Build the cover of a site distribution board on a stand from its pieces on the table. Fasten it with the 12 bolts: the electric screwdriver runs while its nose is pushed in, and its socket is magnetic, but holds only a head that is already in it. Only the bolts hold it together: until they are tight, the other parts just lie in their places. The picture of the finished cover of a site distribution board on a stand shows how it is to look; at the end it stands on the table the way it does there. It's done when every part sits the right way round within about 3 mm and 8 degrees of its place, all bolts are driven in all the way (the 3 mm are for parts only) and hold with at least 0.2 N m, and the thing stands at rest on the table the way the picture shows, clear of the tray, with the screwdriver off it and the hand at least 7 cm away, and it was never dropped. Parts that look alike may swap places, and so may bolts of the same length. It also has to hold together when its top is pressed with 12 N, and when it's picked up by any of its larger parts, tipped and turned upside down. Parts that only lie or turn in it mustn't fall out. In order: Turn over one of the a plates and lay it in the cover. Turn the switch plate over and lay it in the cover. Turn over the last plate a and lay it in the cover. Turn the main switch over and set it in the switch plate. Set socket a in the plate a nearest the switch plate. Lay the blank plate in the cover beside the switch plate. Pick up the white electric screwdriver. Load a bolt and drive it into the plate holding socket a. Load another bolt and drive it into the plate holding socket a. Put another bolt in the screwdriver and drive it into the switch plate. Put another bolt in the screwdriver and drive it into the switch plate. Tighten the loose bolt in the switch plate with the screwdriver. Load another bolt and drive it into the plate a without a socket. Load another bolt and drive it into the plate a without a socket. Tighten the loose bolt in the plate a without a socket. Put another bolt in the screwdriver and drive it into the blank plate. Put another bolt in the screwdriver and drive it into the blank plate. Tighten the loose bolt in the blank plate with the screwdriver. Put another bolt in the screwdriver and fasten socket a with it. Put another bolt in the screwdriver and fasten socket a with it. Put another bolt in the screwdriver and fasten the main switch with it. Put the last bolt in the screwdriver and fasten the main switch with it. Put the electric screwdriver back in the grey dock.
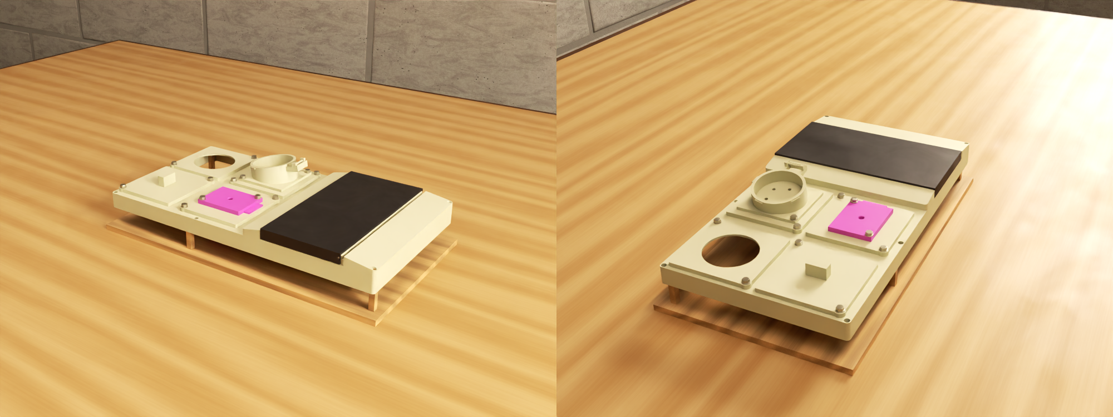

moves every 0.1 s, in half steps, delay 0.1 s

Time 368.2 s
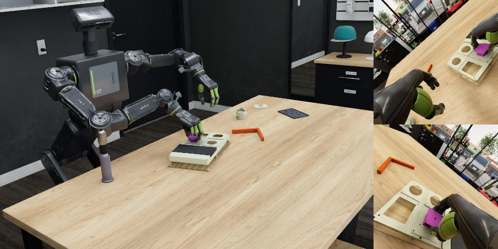C519 R498668691512599507590492457018t514525624i524558625m506558625r490540562l479539557e405636659 L516646750499600500423499564043t515482624i524424625m506425625r490460566l479461560e481606840

Rt500498500i500502500m500502500
Rt500496500i500504500m500504500
Ri500507500m500508500r500500501
R497498499i500506500
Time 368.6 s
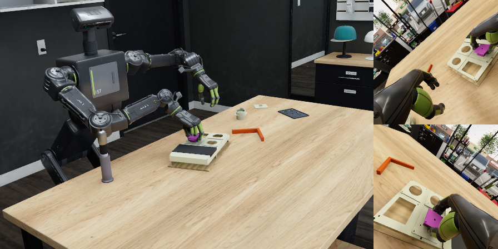C519 R499668691512599507590492457028t514520625i524563626m506563626r491540562l478539557e405636660 L516646750499600500423499564043t515482624i524424625m506425625r490460566l479461560e481606840

Rt501501500i500505500l500500501
hold
Rt501500500i500503500m500503500r500500501l500500501
Rr500500502l500500501
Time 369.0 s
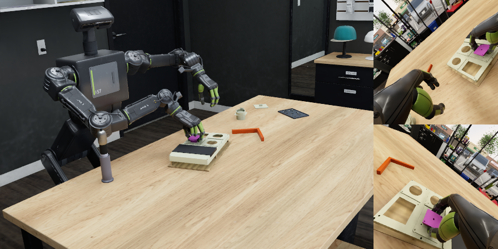C519 R499668691512599507590492457032t515521625i524569626m506568626r491540563l478539558e405636660 L516646750499600500423499564043t515482624i524424625m506425625r490460566l479461560e481606840

Rt501498500i500502500m500504500l500500502
Rm500502500r500500502
Rt501497500i500502500m500502500
Rt500501500
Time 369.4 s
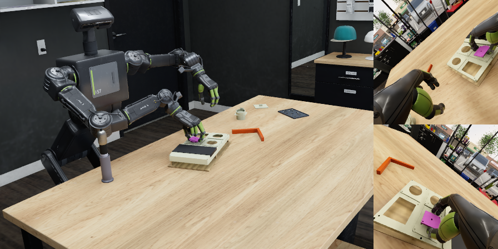C519 R498668691512599507590492457037t515519625i524571626m506572626r491540565l478539559e405636660 L516646750499600500423499564043t515482624i524424625m506425625r490460566l479461560e481606840

Rt499500500i500503500m500503500l501500500
hold
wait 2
Rt500497500i500504500m500503500
hold
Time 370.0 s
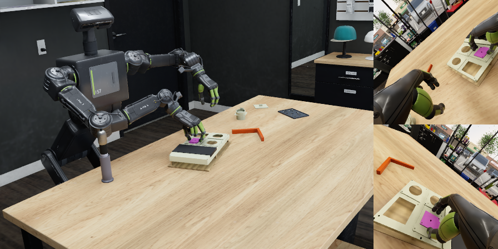C519 R499668691512599507590492457040t515519625i524574626m506575626r491540566l479539559e405636660 L516646750499600500423499564043t515482624i524424625m506425625r490460566l479461560e481606840

hold
hold
Rt501494500i500505500m500505500
Rt501493500
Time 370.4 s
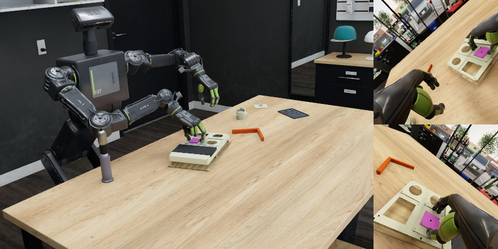C519 R499668691512599507590492457048t515516624i524579626m506579626r491540566l479539559e405636660 L516646750499600500423499564043t515482624i524424625m506425625r490460566l479461560e481606840

Rt500493500
Rt500497500
hold
R497496499
R497494499
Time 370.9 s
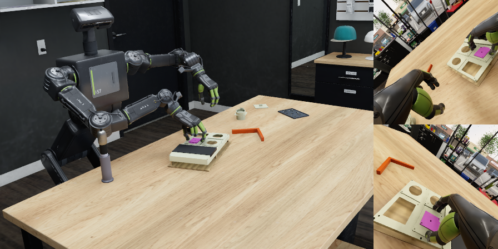C519 R498668691512599507590492457057t515511624i524582626m506582626r491540566l479539559e405636659 L516646750499600500423499564043t515482624i524424625m506425625r490460566l479461560e481606840

R497488499
R497478499t500501500
R497466499
R498458501
